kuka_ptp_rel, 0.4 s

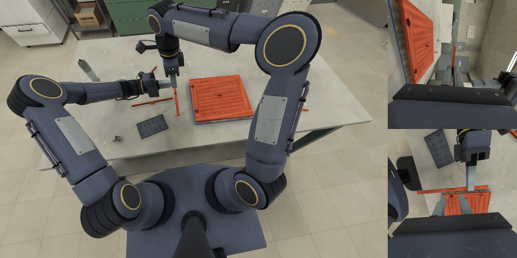R joints -22 39 18 74 -28 82 -46, 482 1 252, 0 1 -100, 100 0 0, 32. L joints 17 57 17 84 61 69 -45, 541 8 182, 0 -100 1, 0 1 100, 4. Torso joints 455. Base. Camera 36 -9 689, 45 -7 -89, -16 -99 0

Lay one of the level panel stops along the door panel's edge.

R: PTP_REL {A1 0.75, A2 2.05, A3 -0.97, A4 4.22, A5 -1.26, A6 -5.68, A7 1.40}
L: GRIP(0.3)
